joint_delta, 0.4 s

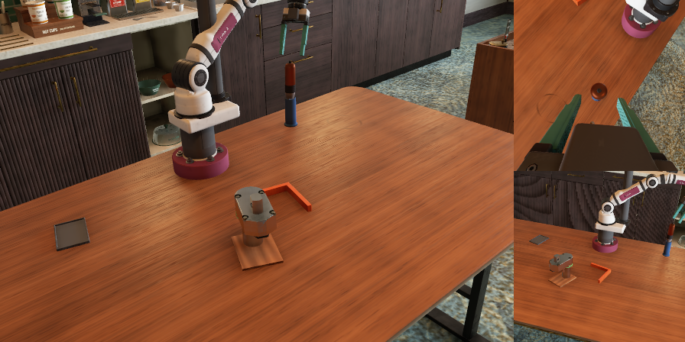R joints -102 49 45 -64 142 104, -54 425 255, 21 -37 -90, -86 -51 1, 60. Camera 1208 -676 737, -70 52 -49, 61 79 -5

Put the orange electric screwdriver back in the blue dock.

done
